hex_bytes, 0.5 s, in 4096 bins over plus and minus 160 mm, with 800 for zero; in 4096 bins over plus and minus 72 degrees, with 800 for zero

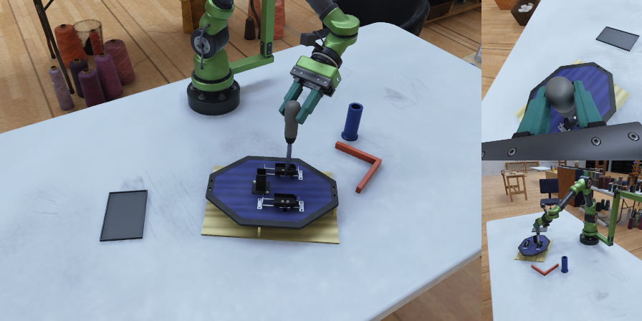R 109 535 724, -53 57 -62, -76 1 65, 34. Camera 768, -1 68 73, 100 1 0

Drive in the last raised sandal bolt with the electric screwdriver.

7EE7E67EA800800800FFF
